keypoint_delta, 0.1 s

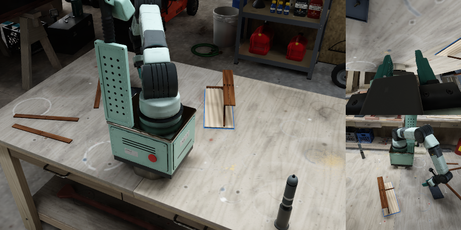R -125 881 1520, 22 82 -53, 92 0 38, 46. Camera 1003, -1 58 81, 100 1 0

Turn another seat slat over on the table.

R452502499481517526484517518
